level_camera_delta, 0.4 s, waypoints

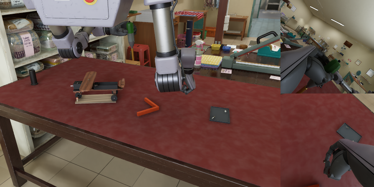R 204 532 1145, -55 80 24, 82 57 -1, 0, tips 15 39 108, 21 51 109, 5 44 68, -12 41 61, -27 39 55. L -55 232 1268, 53 11 -84, -84 20 -50, 27, tips 15 -25 124, 22 -67 126, 5 -67 125, -12 -66 122, -31 -62 110. Base. Camera 1391, 0 43 90, 100 1 0

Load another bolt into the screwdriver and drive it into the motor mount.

R424472547527447519500t501503499i500496497m500500499r500500500l500500500 L500499500500500500485t504467488i499519493m500510496r498504499l500501500
